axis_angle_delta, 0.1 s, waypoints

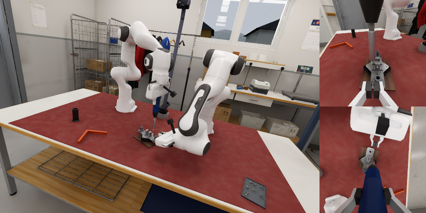R 453 62 292, 1 1 -100, 98 -19 0, 34. L 477 125 106, -38 -90 -20, -92 38 0, 3. Camera 1262 304 576, -90 -25 -35, -31 94 13

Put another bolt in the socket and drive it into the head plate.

right position: -2.1 -0.6 -3.9; rotation: -0.26 0.35 -0.90 0.8; gripper: 2.4
left position: -2.5 -2.8 -2.3; rotation: 0.00 0.00 -1.00 3.0; gripper: 0.7
